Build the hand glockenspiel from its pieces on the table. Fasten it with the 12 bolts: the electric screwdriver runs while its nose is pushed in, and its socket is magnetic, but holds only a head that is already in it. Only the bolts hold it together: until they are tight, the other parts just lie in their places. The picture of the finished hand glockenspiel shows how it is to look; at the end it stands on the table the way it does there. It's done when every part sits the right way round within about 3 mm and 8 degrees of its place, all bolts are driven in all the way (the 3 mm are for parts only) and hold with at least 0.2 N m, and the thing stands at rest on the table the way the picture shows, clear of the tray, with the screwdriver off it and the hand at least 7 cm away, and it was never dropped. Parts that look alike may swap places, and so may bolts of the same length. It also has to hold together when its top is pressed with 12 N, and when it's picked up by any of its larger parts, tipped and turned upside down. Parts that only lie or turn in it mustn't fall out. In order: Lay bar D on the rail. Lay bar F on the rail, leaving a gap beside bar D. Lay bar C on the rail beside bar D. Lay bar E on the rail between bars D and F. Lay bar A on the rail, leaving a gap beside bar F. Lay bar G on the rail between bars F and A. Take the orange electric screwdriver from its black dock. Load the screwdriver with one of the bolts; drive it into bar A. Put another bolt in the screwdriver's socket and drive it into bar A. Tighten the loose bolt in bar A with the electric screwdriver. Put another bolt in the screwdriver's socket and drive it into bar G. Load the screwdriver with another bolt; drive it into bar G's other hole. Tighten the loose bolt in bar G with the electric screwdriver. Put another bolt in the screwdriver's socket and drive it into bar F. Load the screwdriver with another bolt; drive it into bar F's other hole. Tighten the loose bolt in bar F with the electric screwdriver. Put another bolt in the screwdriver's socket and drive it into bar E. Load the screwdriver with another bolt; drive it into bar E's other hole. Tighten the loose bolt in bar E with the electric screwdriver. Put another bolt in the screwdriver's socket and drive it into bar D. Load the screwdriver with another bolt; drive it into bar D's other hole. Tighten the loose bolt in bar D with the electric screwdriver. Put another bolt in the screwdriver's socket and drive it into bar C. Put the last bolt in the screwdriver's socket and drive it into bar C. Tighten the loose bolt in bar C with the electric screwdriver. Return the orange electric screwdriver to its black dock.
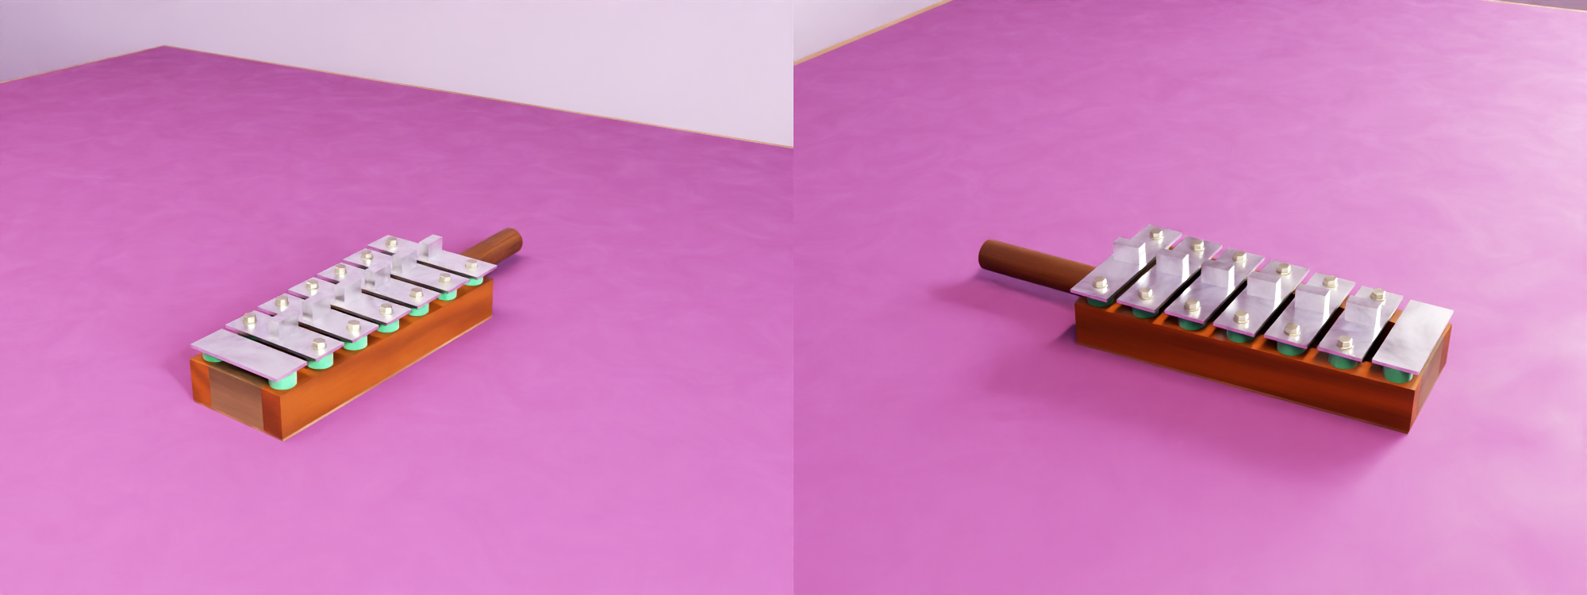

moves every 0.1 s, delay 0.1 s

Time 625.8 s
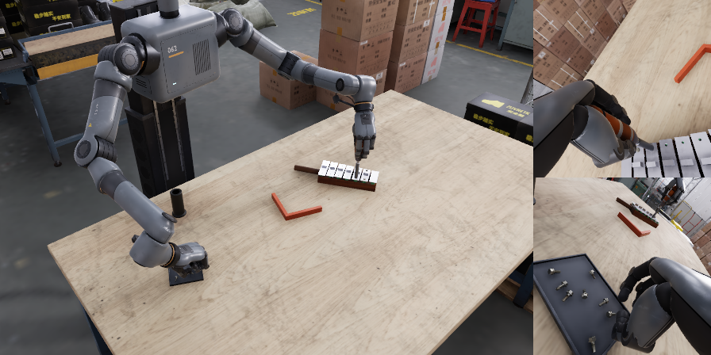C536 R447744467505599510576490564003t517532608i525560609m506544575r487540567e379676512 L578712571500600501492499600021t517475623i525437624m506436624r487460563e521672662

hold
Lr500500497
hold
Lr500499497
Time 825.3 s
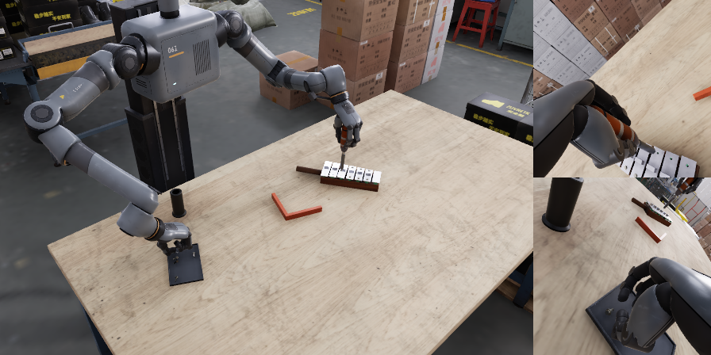C536 R433745487501600503581497559003t517533608i525560609m506544575r487541566e353647507 L565704573501600500444500583021t517476623i525439624m506437625r486458556e509682668

L500505500
L500504500500500500500
L500504500
L500505500
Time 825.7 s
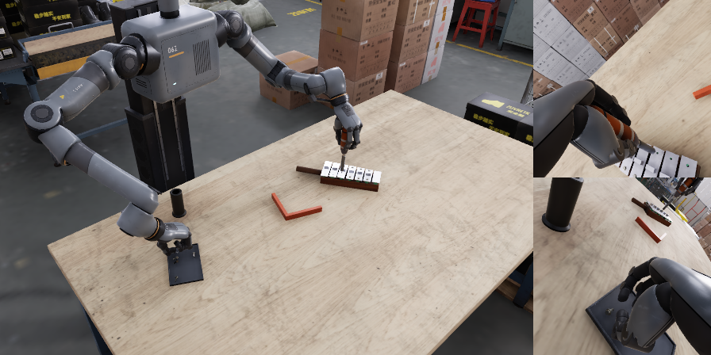C536 R433745487501600503581497559003t517533608i525560609m506544575r487541566e353647507 L566706573501600500445501583021t517476623i525439624m506437625r486458556e509683668

L500505501
L500503501
L500502500
L499501500
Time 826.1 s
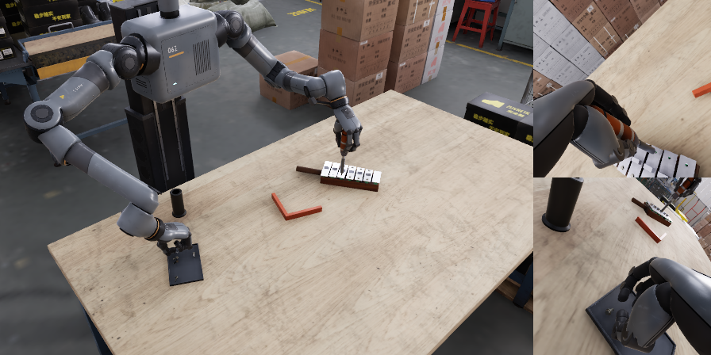C536 R433745487501600503581497559003t517533608i525560609m506544575r487541566e353647507 L566708573501600500445501583021t517476623i525439624m506437625r486458556e508683668

L499500500
hold
L500500501
hold
L500500500
hold
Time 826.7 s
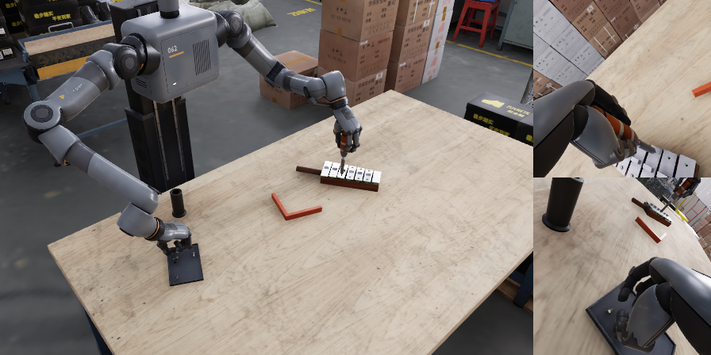C536 R433745487501600503581497559003t517533608i525560609m506544575r487541566e353647507 L566709573501600500445501583021t517476623i525439624m506437625r486458556e508683668

L501500500
L501500501
L500500502
L498500501
Lm500519490
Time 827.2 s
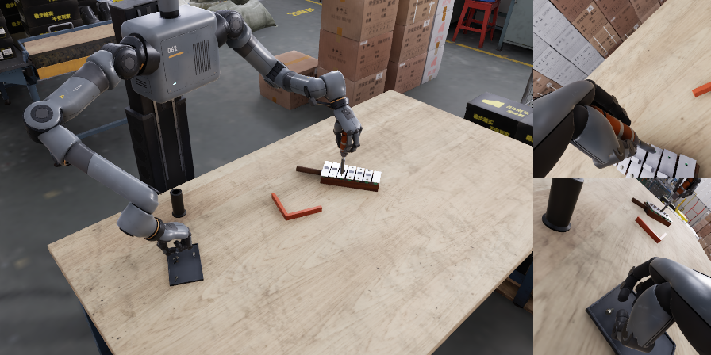C536 R433745487501600503581497559003t517533608i525560609m506544575r487541566e353647507 L566709574501600500445501583021t517476623i525439624m506437625r486458556e508683669

L499499499
L500499498
L501499498
L501499500
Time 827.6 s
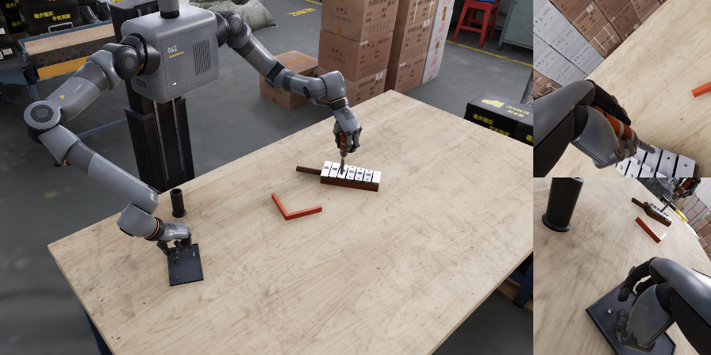C536 R433745487501600503581497559003t517533608i525560609m506544575r487541566e353647507 L566709573501600500445500583021t517476623i525439624m506437624r486458556e508683668

L501499501
L500499502
L499500502
hold
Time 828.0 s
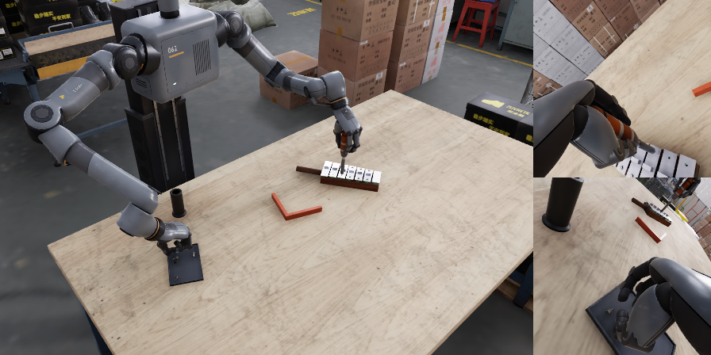C536 R433745487501600503581497559003t517533608i525560609m506544575r487541566e353647507 L566709574501600500445501583021t517476623i525439624m506437625r486458556e508683669

L500499500
hold
L500499499
hold
L500500500
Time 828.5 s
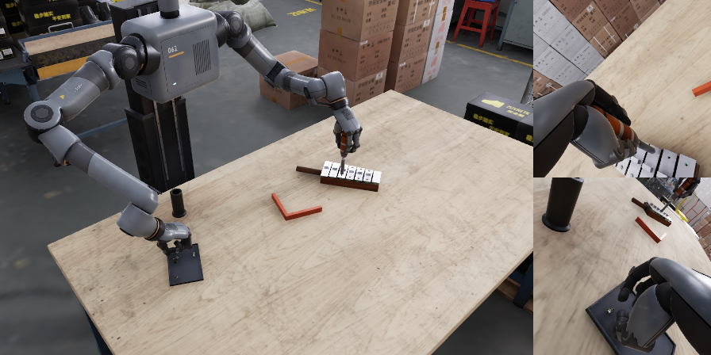C536 R433745487501600503581497559003t517533608i525560609m506544575r487541566e353647507 L566709573501600500445501583021t517476623i525439624m506437625r486458556e508683668

L500501500
hold
L499500501
L499500501
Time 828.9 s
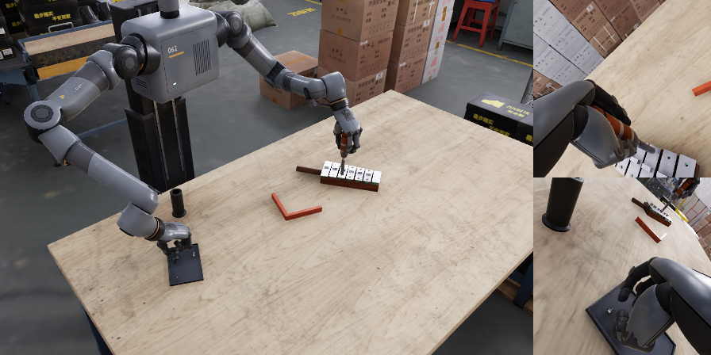C536 R433745487501600503581497559003t517533608i525560609m506544575r487541566e353647507 L566710573501600500445500583021t517476623i525439624m506437625r486458556e508683669

hold
L500499499
hold
L501500499
L501500501
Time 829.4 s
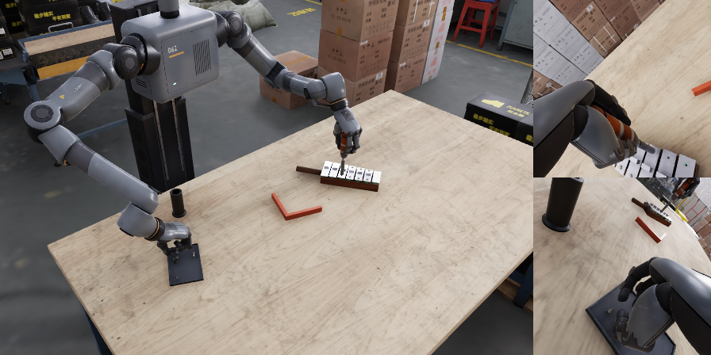C536 R433745487501600503581497559003t517533608i525560609m506544575r487541566e353647507 L566710573501600500445501583021t517476623i525439624m506437625r486458556e508683668

L500500502
L499500502
L498500501
hold
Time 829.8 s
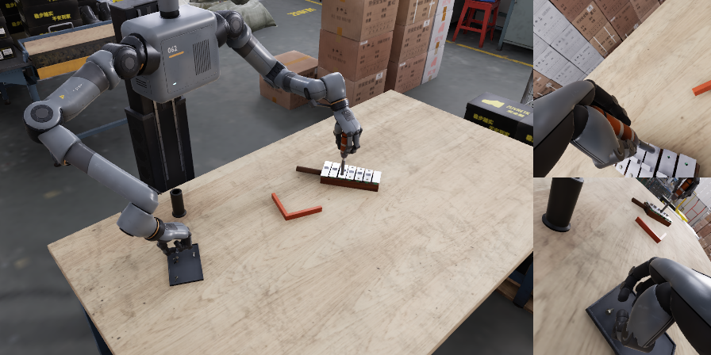C536 R433745487501600503581497559003t517533608i525560609m506544575r487541566e353647507 L566710574501600500445501583021t517476623i525439624m506437624r486458556e507684669

L499499499
L500499498
hold
L501499500
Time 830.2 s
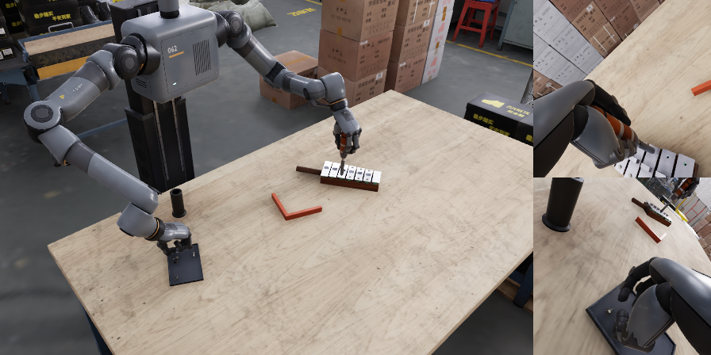C536 R433745487501600503581497559003t517533608i525560609m506544575r487541566e353647507 L566710573501600500445500583021t517476623i525439624m506437624r486458556e508684668

hold
L500499501
hold
Lt502467489
hold
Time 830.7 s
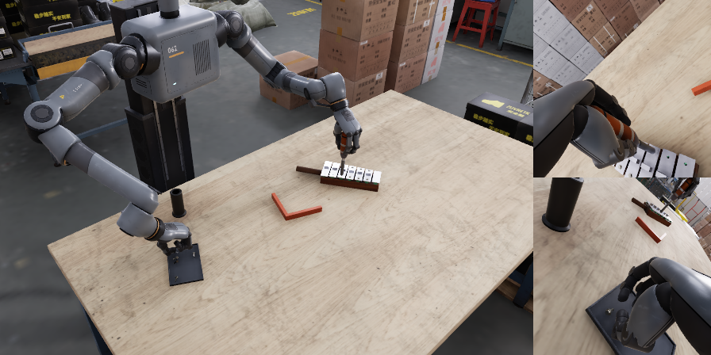C536 R433745487501600503581497559003t517533608i525560609m506544575r487541566e353647507 L566710573501600500445500583021t517476623i525439624m506437624r486458556e508683669

Lt502467488
Lt503467488i499513495
Lt504467488
hold
hold
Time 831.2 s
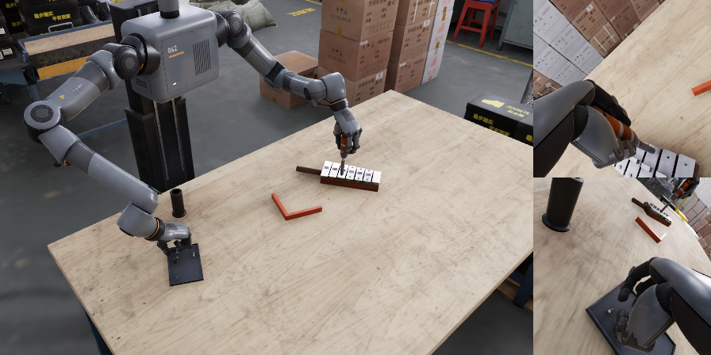C536 R433745487501600503581497559003t517533608i525560609m506544575r487541566e353647507 L566710573501600500445500583021t516476624i525440624m506437624r486458556e508683669

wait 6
Lt505467488
hold
hold
hold
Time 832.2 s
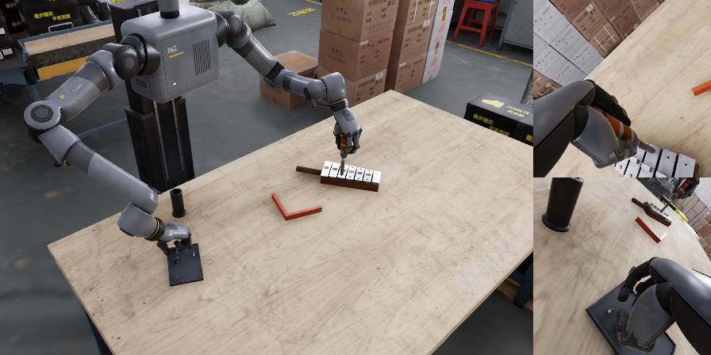C536 R433745487501600503581497559003t517533608i525560609m506544575r487541566e353647507 L566710573501600500445500583021t517476624i525439624m506437624r486458556e508683669

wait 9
L500500500
L500502500m500518491
L499503500
L499505501
L500506501
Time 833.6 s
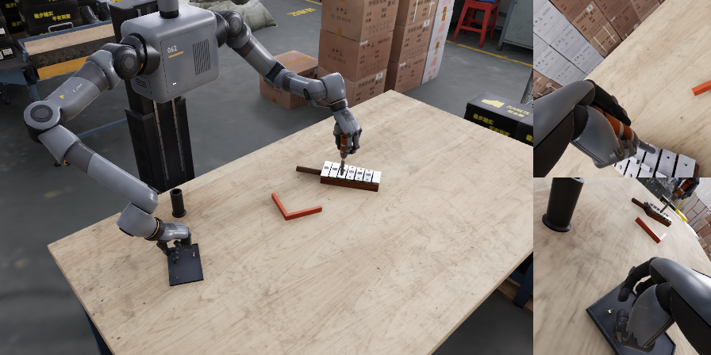C536 R433744487502600503581497559003t517533608i525560609m506544575r487541566e353647507 L566711573501600500445501583021t517476624i525439624m506437624r486458556e507684669

L500506500
L500506500
hold
hold
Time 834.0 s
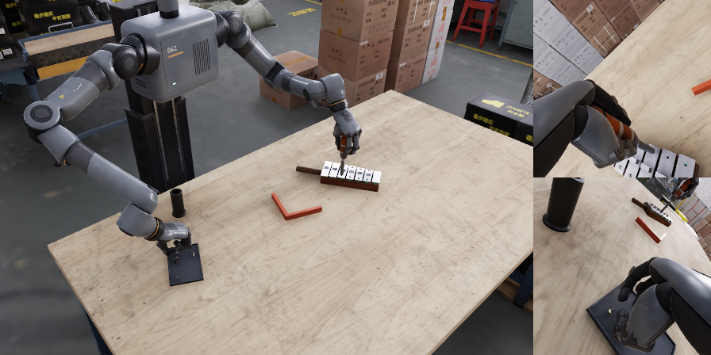C536 R432744487502600503581497559003t517533608i525560609m506544575r487541566e353647507 L566711573501600500445501583021t517476624i525439624m506438624r486458556e507684669

L501506501
hold
R501500499 L500505501
L499505501t503467488
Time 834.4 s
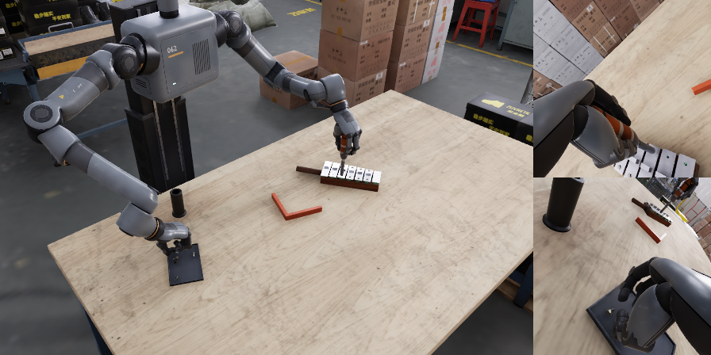C536 R433744487502600503581497559003t517533608i525560609m506544575r487541566e353647507 L566711573501600500445501583021t517476624i525439624m506438624r486458556e507684669

L499505500
hold
L501505500
hold
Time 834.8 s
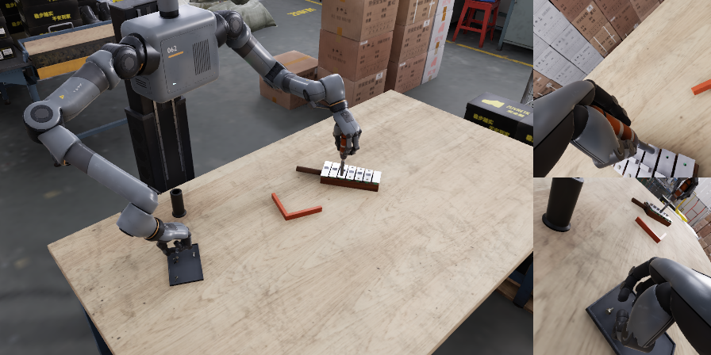C536 R433744486502600503581497559003t517533608i525560609m506544575r487541566e353647507 L566712573501600500445501583021t517476624i525439624m506438624r486458556e507684668

hold
L500505501
hold
L500504501
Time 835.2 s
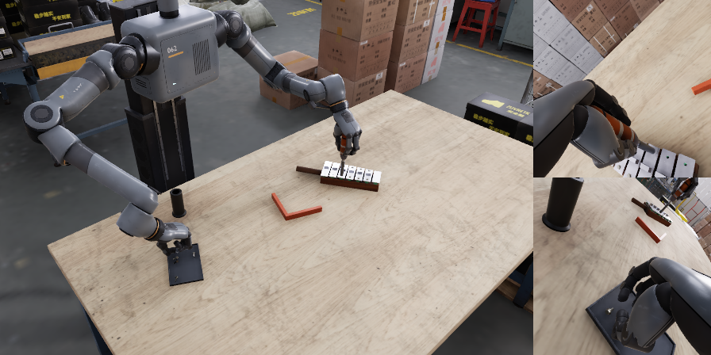C536 R433744486502600503581497559003t517533608i525560609m506544575r487541566e353647507 L566712573501600500445501583021t517476624i525439624m506437624r486458556e507684668

L500502501
L500500501
L500499500
L500499500
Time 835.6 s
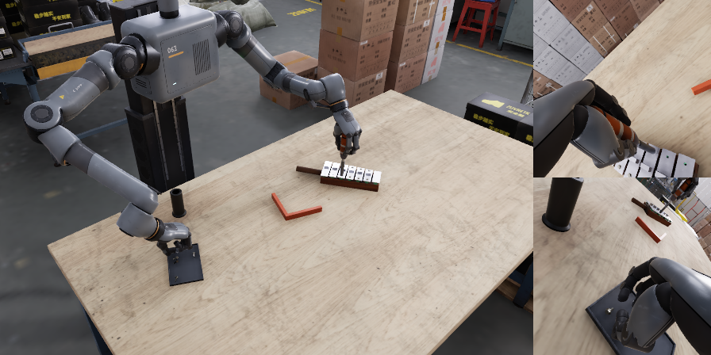C536 R433745486501600503581497559003t517533608i525560609m506544575r487541566e353647507 L566711573501600500445500583021t517476624i525439624m506437624r486458556e507684669

hold
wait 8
Li500512495
hold
hold
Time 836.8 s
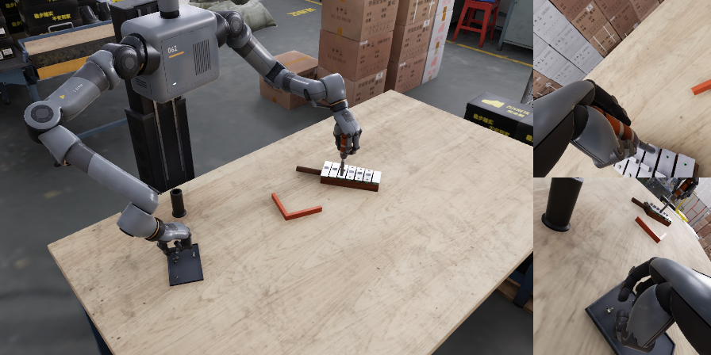C536 R433745486501600503581497559003t517533608i525560609m506544575r487541566e353647507 L566711573501600500445500583021t517476624i525439624m506437624r486458556e507684669

hold
hold
hold
hold
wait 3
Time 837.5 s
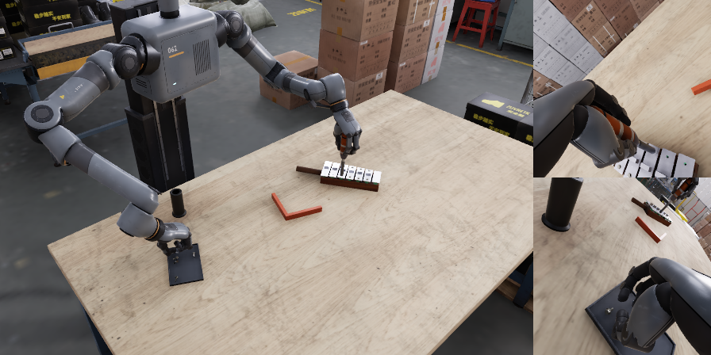C536 R433745486501600503581497559003t517533608i525560609m506544575r487541566e353647507 L566711573501600500445500583021t517476624i525439624m506437624r486458556e507684669

hold
hold
hold
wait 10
L500500500
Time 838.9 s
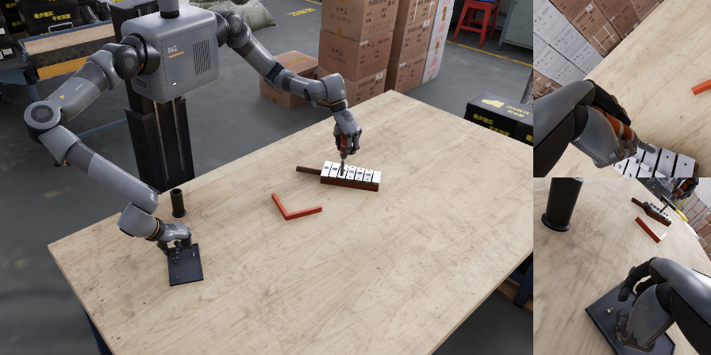C536 R433745486501600503581497559003t517533608i525560609m506544575r487541566e353647507 L566711573501600500445500583021t517476624i525439624m506437624r486458556e507684669

L500501500t501482496i500506498m500510496
Lt500499500i500500501m500501500
Lt500501500i500499500m500499500
Lt500501500i500498500m500499500
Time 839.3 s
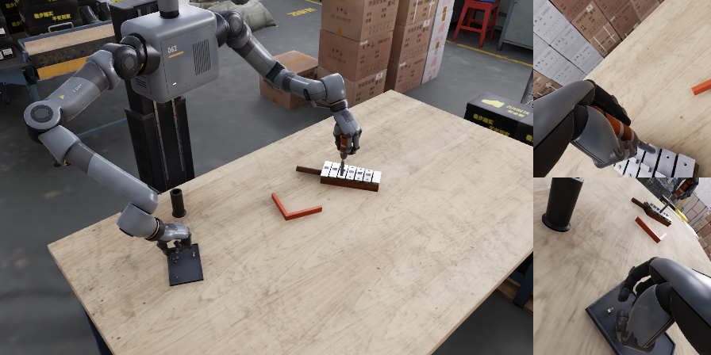C536 R433744486501600503581497559003t517533608i525560609m506544575r487541566e353647507 L566711573501600500445501583024t517478624i525438625m506436625r486458556e507684668

Lt500501499i500498499m500498499
Lt500502500i500497500m500497500
Lt500503500i501494500m500493500r500501504
Lt500501500m500495500r500502506
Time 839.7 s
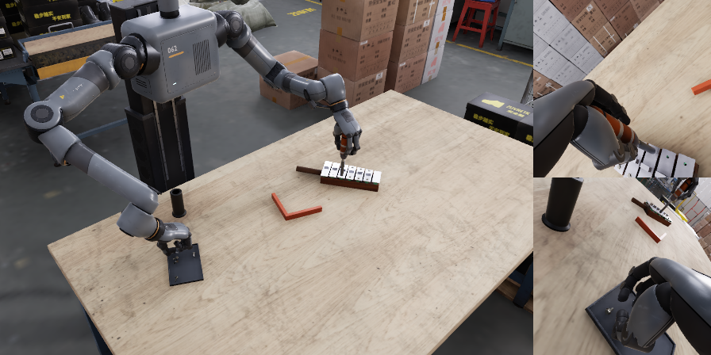C536 R433745486501600503581497559003t517533608i525560609m506544575r487541566e353647507 L566711573501600500445501583030t517480624i525434624m506432625r487458557e507684669

L500499500t500498500i500496500r500502507
L500497500t500497500i500498500r500501506
L501496502t500497500r500500504
L502498504
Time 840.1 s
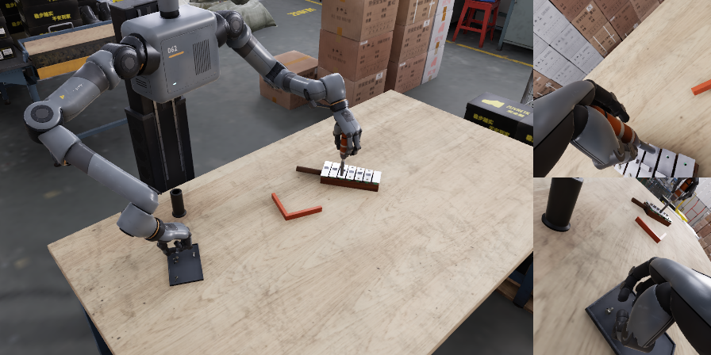C536 R433745486501600503581497559003t517533608i525560609m506544575r487541566e353647507 L566710574501600500445501583032t517478624i526430624m506429624r487460565e508683669

L502500504500500501500r500500501
L501501502r500500501
L500502500
L500503499
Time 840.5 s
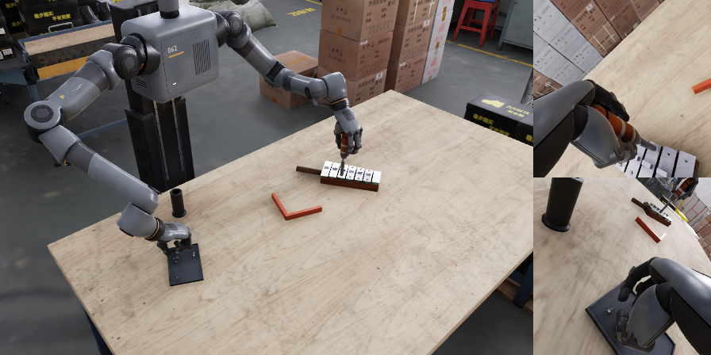C536 R433744486501600503581497559003t517533608i525560609m506544575r487541566e353647507 L566711575500600500445500583031t517477624i526430624m506429624r487460566e508683669

L500503500
L500503500
L500503500
L500503500
Li500501500m500502500
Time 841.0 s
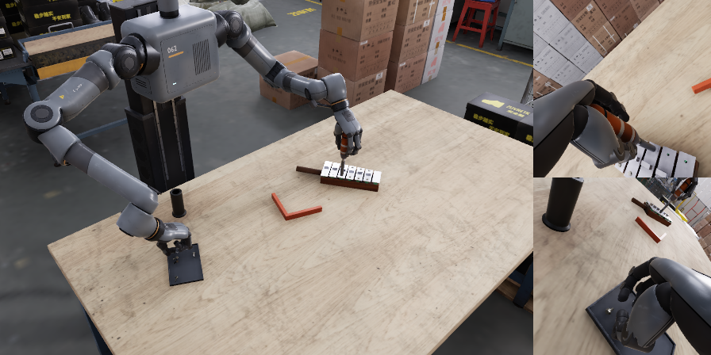C536 R433744486501600503581497559003t517533608i525560609m506544575r487541566e353647507 L566711574500600500445500583031t517477624i526430624m506429624r487460567e507683669

Li500504500m500505500
hold
Li500503500m500505500
Li500503500m500505500
Li500504500m500501500
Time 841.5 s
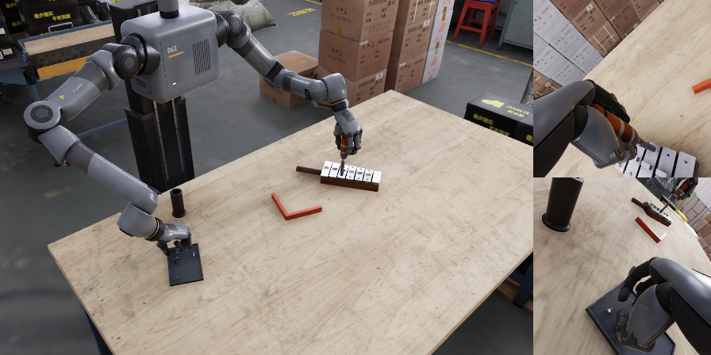C536 R433745486502600503581497559003t517533608i525560609m506544575r487541566e353647507 L566711574500600500445500583027t517478624i525434624m506434625r487460567e507684669

Lm500499500
Lt500494499i500501500m500503499
Lt502481496i500506498m500510497r500500498
Lt503469490i499513496m500515494r500500497
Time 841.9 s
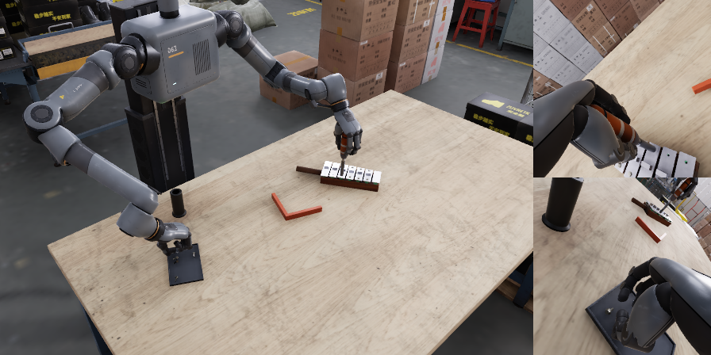C536 R433745486502600503581497559003t517533608i525560609m506544575r487541566e353647507 L566711574500600500445501583025t517477624i525436625m506435625r487460567e507684669

Lt504466488i499515495m500516493
Lt504466487i499516494m500517492r500500497
Lr500500497
hold
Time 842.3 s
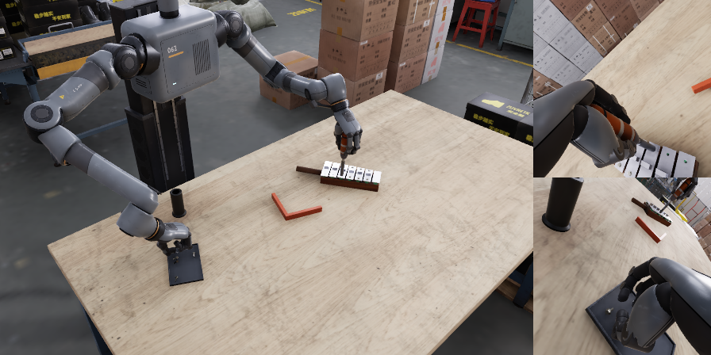C536 R433744486502600503581497559003t517533608i525560609m506544575r487541566e353647507 L566712574500600500445500583022t517475623i525437624m506436624r487460563e507684669

Lr500500497
hold
Lr500499497
hold
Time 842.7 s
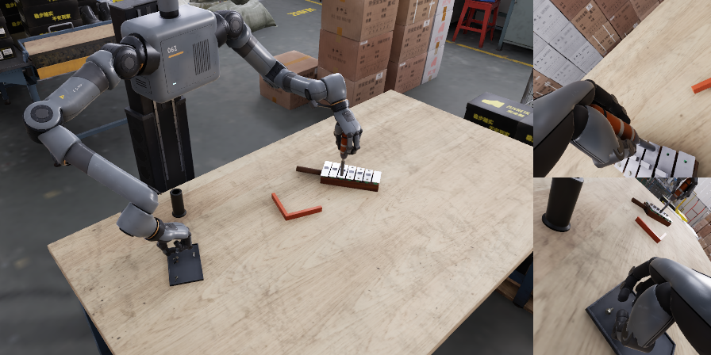C536 R433744486502600503581497559003t517533608i525560609m506544575r487541566e353647507 L566712574500600500445500583022t517475623i525437624m506436624r487460560e507684669

Lr500499498
Lr500499498
hold
Lr500499499
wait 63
L500501501
hold
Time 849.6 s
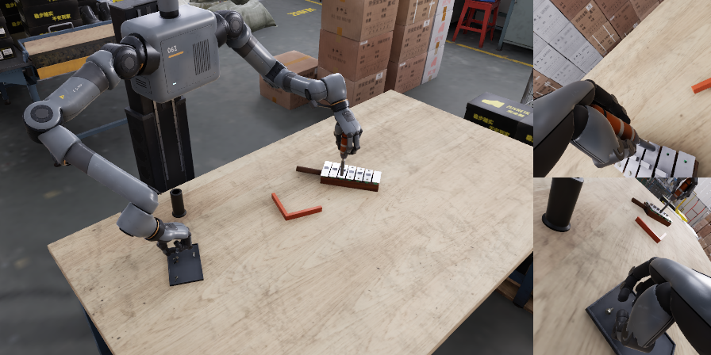C536 R433744486502600503581497559003t517533608i525560609m506544575r487541566e353647507 L566711574500600500445500583022t517475623i525437624m506436624r486457556e507683669

L500501500
hold
hold
hold
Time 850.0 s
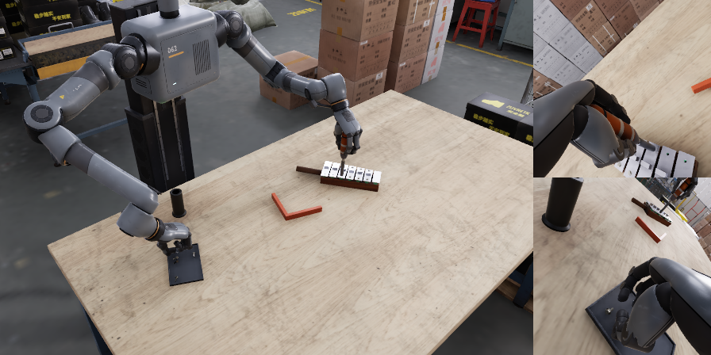C536 R433744486501600503581497559003t517533608i525560609m506544575r487541566e353647507 L566711574500600500445500583022t517475623i525437624m506436624r486457556e507684669

hold
hold
hold
hold
hold
hold
Lt504467488
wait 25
R500501501501501501500
R499503502503501504500
R498505502505501507500
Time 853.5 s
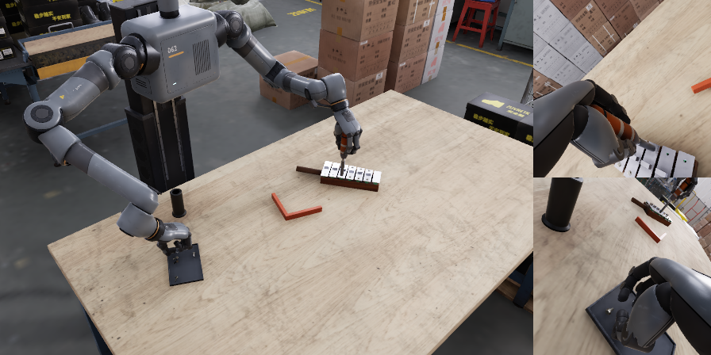C536 R432745487500600504581498558003t517533608i525560609m506544575r487541566e354648506 L566711574500600500445500583022t516475623i525437624m506436624r486457556e507684669

R498505502506501509500 L501500500
R499505501506501509500
R500506500506500509500
R501507500506500508500
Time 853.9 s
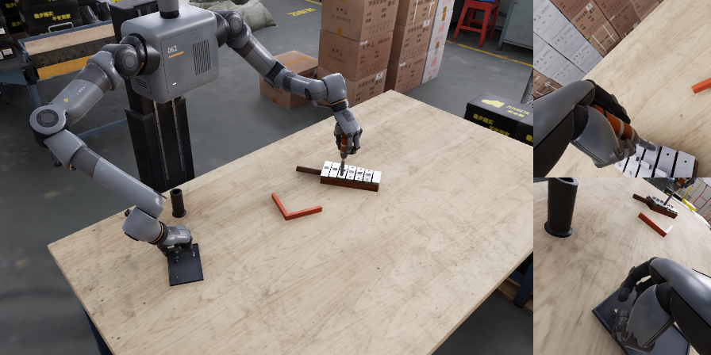C536 R431747488487598513582503557003t517533608i525560609m506544575r487541566e359651505 L566711574500600500445500583022t516475623i525437624m506436624r486457556e507683669

R501507500
R500506500
hold
R500502500
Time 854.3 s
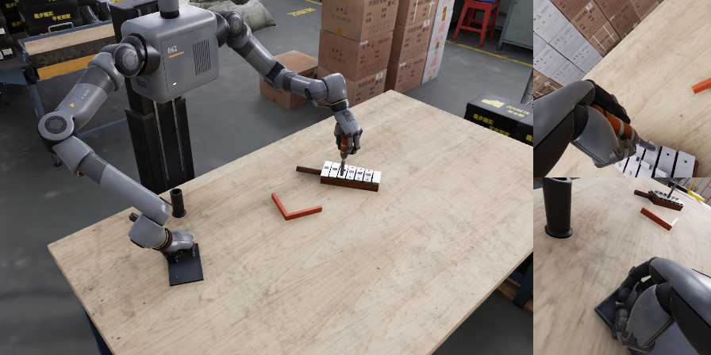C536 R431750488482597517582505557002t518533607i525560609m506544575r487541566e362654505 L566711574500600500445500583022t516475623i525437624m506436624r486457556e507683669

R500501500
Rt500499501
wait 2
Rt500503499i500498499m500500499r500500499
Rt500505498i500496498m500500497r500500497
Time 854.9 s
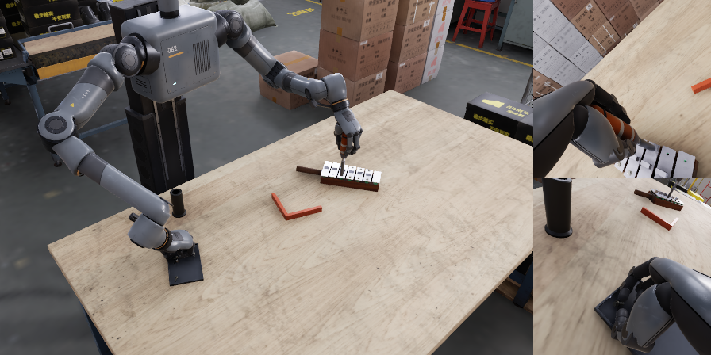C536 R431750488482597517582505557002t518533607i525560609m506544575r487541566e362654505 L566711574500600500445500583022t516475623i525437624m506436624r486457556e507683669

hold
Rt500503499m500500497r500500497
Ri500498500m500500497r500500497
Rm500500497r500500497
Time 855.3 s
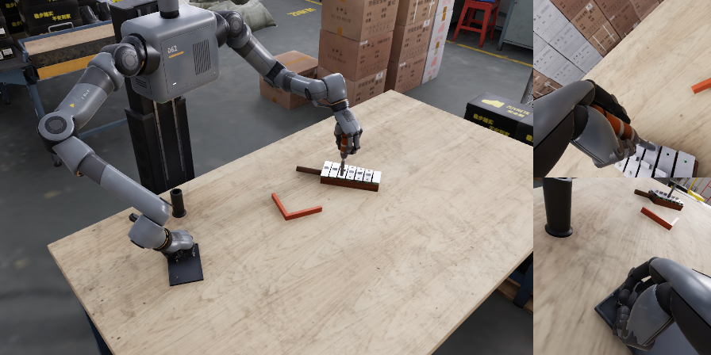C536 R431750488482597517582505557000t518538606i525556607m506544571r487541563e362654505 L566711574500600500445500583022t516475623i525437624m506436624r486457556e507683669

Rt500501500m500500497r500500497
Rt500501500i500498500m500500497r500500497
Rm500500497
Ri500499500m500500497r500501498
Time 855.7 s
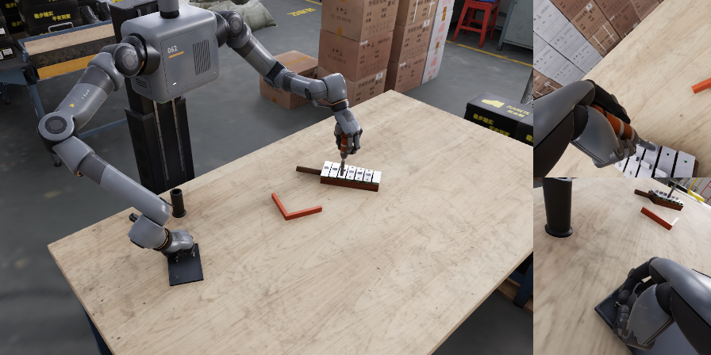C536 R431750488482597517582505557000t518539606i525554607m506544567r487541559e362654505 L566711574500600500445500583022t516475623i525437624m506436624r486457556e507683669

Rt499496502i500504502m500500506r500500508
Rt499495502i500505502m500500506
Rt499495502m500500506r500499506
Rt500503501i500497501m500500504r500500502
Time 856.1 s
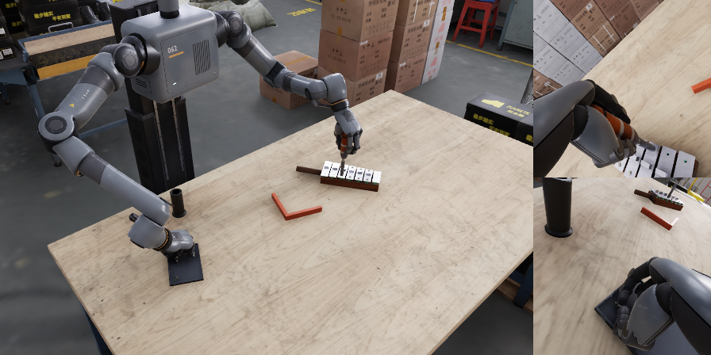C536 R431750488482597517582505557000t517536607i525557608m506544571r487540566e362654505 L566711574500600500445500583022t516475623i525437624m506436624r486457556e507683669

hold
Ri499495500
Rt500504501i500495500
hold
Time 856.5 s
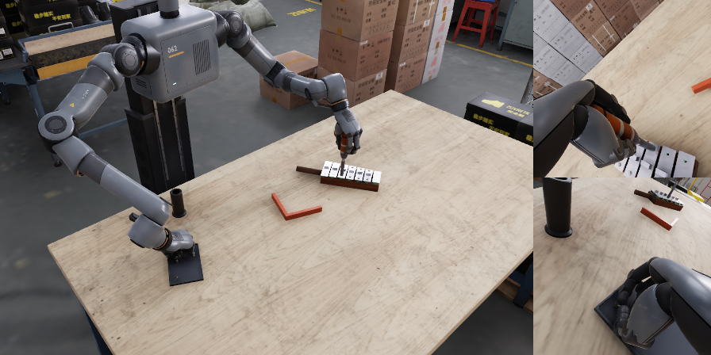C536 R431750488482597516582505557000t517539607i525553609m506544575r487540566e362654505 L566711574500600500445500583022t516475623i525437624m506436624r486457556e507683669

Rt500500499i500498498
Rt501502498i500497497m500500497r500500498
Rr500500497
Rt501504499i500496498m500500497
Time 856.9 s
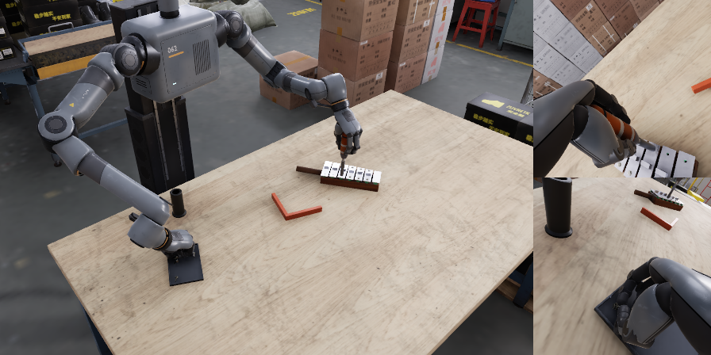C536 R431750488482597517582505557000t517539607i524553609m506544573r487540565e362654505 L566711574500600500445500583022t516475623i525437624m506436624r486457556e507683669

Rm500500497r500500497
Rm500500497r500500497 Lt505467488
Rm500500497e497511507
Rm500500497r500501498
